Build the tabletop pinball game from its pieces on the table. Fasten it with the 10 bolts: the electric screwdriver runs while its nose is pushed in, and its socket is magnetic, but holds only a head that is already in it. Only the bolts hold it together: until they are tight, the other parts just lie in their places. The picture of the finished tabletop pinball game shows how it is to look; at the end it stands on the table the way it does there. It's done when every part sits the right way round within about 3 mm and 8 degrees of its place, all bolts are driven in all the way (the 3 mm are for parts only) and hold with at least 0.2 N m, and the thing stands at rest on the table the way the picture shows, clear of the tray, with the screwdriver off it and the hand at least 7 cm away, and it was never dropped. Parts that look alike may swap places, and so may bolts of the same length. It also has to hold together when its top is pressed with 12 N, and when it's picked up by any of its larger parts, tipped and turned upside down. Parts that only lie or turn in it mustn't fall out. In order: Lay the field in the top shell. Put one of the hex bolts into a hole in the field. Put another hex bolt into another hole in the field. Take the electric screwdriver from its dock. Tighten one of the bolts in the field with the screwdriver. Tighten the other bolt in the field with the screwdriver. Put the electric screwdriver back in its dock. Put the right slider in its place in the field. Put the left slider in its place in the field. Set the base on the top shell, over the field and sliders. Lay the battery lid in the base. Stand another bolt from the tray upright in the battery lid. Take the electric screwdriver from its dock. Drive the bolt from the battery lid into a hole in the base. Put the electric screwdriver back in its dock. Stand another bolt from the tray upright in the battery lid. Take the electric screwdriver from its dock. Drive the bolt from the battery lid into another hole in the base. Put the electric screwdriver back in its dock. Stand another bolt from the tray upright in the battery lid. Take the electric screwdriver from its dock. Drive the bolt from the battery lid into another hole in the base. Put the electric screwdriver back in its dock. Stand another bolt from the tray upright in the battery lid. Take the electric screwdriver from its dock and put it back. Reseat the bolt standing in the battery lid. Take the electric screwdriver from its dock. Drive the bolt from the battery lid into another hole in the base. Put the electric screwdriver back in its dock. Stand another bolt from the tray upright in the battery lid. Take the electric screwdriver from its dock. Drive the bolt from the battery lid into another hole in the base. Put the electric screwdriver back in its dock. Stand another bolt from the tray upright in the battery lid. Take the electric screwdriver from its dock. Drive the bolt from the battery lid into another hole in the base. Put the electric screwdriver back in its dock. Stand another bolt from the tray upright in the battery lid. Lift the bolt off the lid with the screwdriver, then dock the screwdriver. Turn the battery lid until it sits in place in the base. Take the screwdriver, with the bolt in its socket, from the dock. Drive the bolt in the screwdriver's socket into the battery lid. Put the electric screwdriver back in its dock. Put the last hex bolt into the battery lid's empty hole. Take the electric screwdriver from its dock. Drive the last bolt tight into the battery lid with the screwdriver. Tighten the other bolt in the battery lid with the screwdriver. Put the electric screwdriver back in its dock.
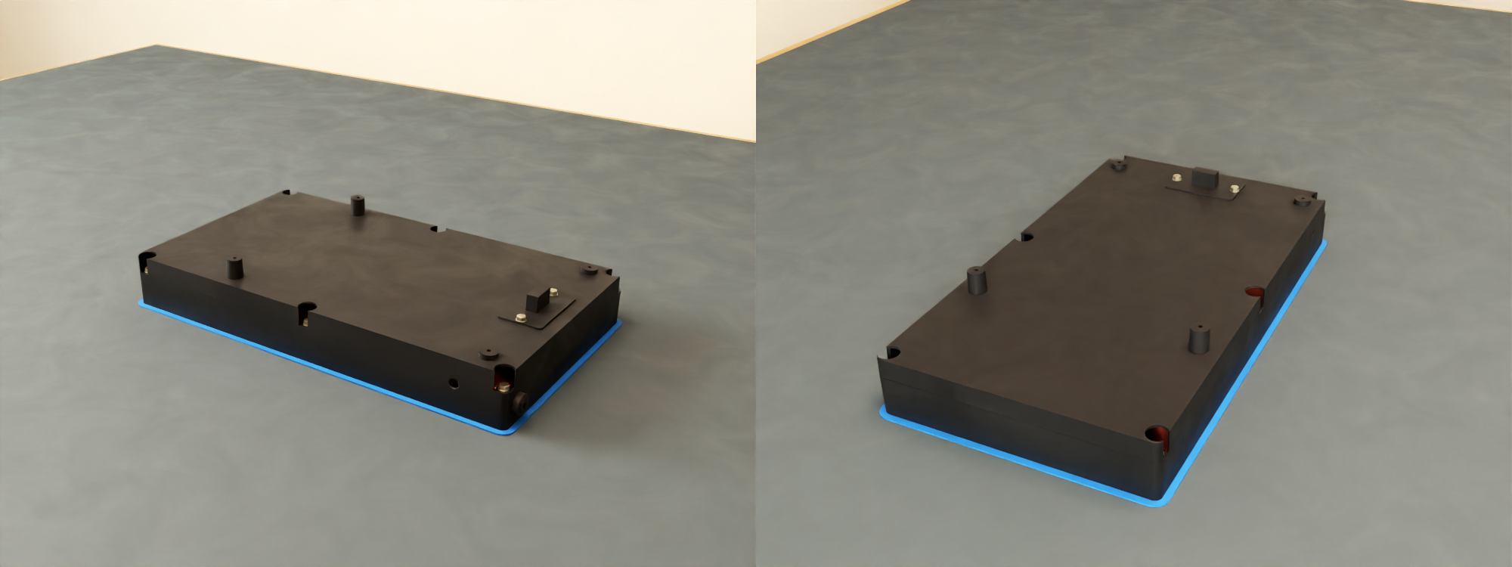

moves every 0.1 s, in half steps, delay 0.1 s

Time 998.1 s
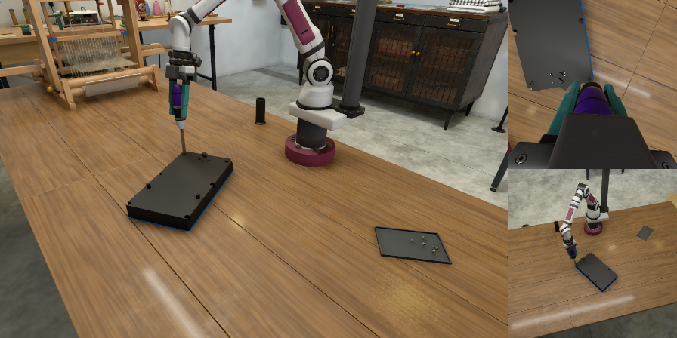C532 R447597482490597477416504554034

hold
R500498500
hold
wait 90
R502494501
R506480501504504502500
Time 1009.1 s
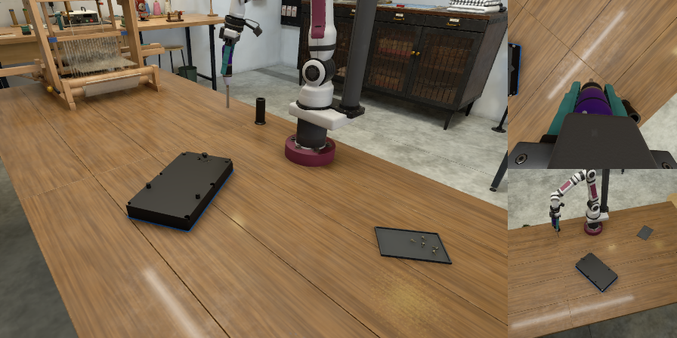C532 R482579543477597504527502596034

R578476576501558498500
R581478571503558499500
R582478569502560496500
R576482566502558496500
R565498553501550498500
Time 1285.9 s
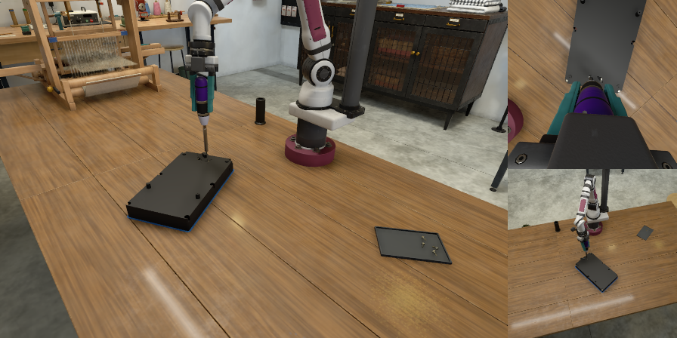C532 R468588466497598480402501521034

hold
hold
hold
hold
hold
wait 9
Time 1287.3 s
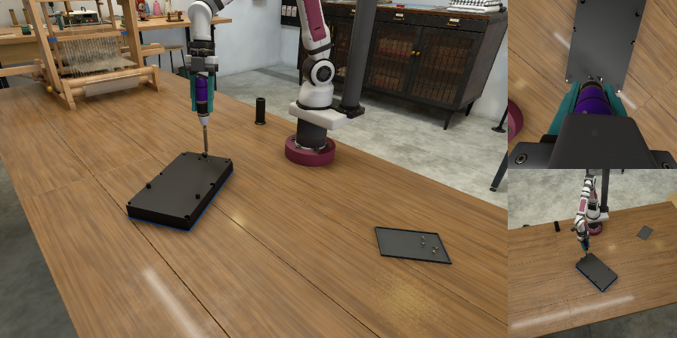C532 R468588466497598480402501521034

hold
hold
hold
hold
hold
hold
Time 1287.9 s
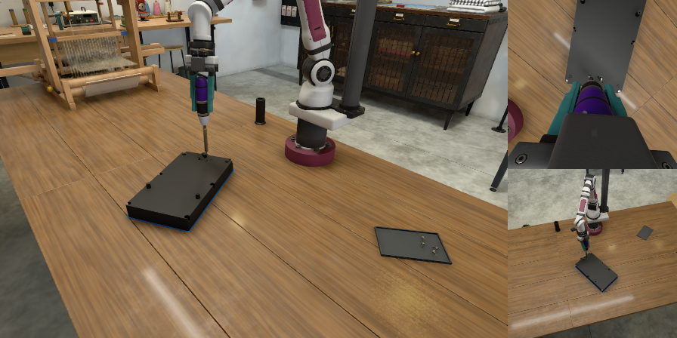C532 R468588466497598480402501521034

hold
hold
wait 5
R498496495500504500500
R495496479500512500500
R491498457498524499500
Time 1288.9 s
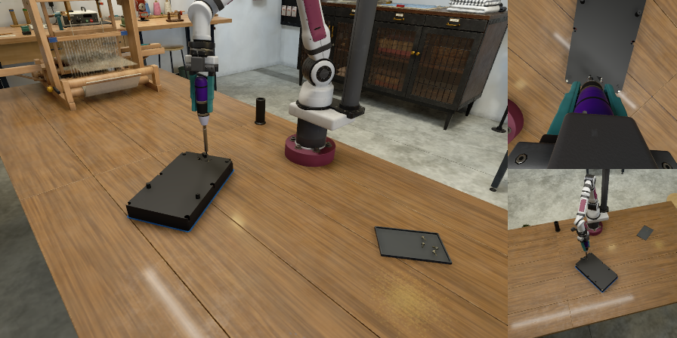C532 R467588466497598480402501522034

R486498435496536498500
R486496418496544495500
R484496409496550495500
R485500407495554497500
R488496406495554497500
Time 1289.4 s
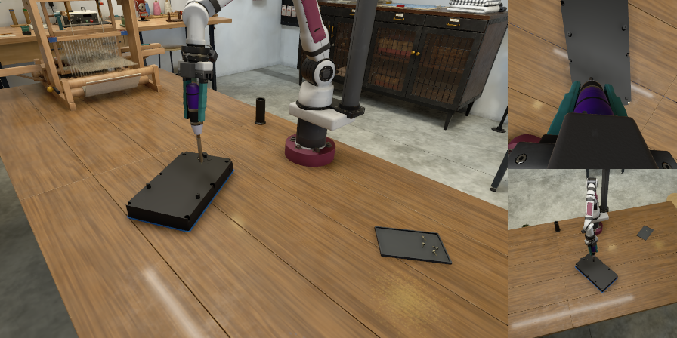C532 R464588448493598481416505554034

R488492409495552497500
R489494411496552495500
R490494410496554495500
R492494406495554497500
R496496408495550497500
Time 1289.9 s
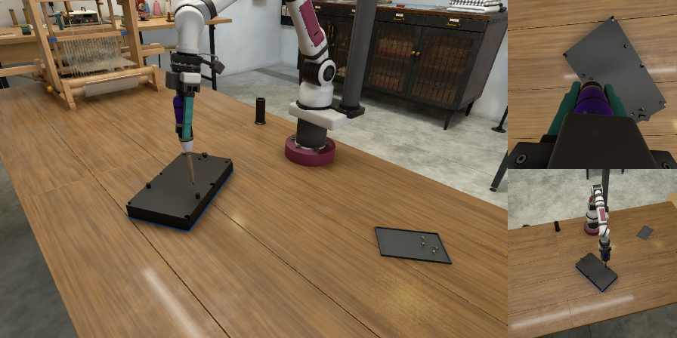C532 R461587423488598484453509588034

R501498415496546495500
R502506436497536496500
R499518466498520499500
R498518486497508501500
R500508496
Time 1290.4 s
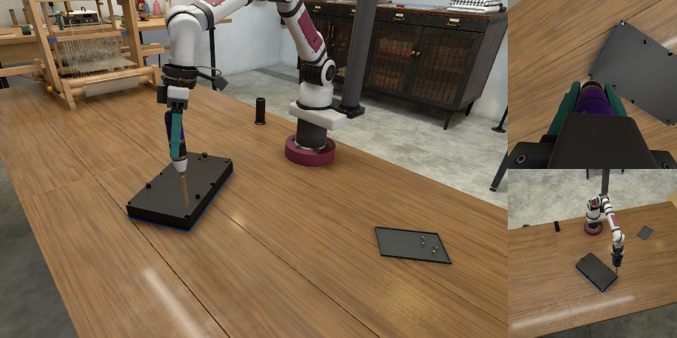C532 R461589404485598487488511599034

hold
hold
hold
hold
hold
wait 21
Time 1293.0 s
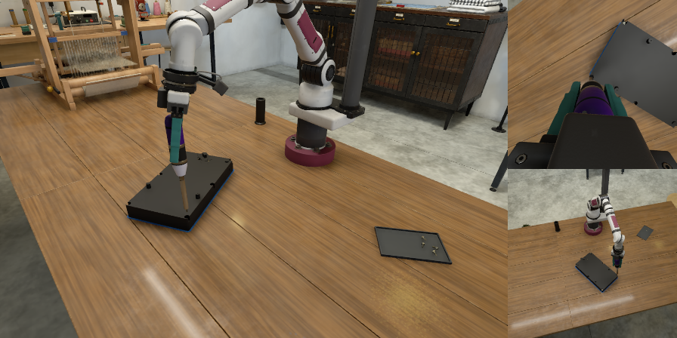C532 R461591404485598486488512599034

hold
hold
hold
hold
hold
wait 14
